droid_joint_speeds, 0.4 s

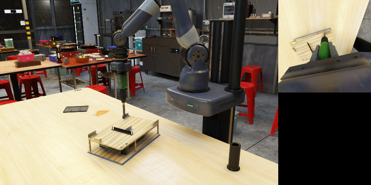R joints 32 26 107 -2 48 40, 356 -190 1007, -2 -1 -100, -94 -34 3, 30. Torso joints 588. Base. Camera 1016 822 1332, -57 -77 -29, -79 61 -3

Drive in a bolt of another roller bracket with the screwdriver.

[0.06, -0.04, 0.06, 0.08, -0.07, -0.12, 1.00, 0.000, 0.000, 0.000, 0.000]
